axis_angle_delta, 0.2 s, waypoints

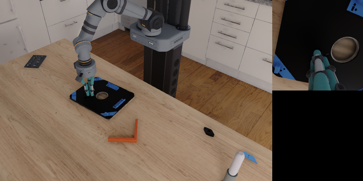R 554 8 794, 0 0 -100, -94 34 0, 11. Base. Camera 1121 884 1651, -56 -52 -64, -68 73 0

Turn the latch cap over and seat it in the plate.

position: -0.1 0.3 -0.2; rotation: 0.66 -0.45 0.61 0.1; gripper: 0.9
base: 0.0 0.0 0.0
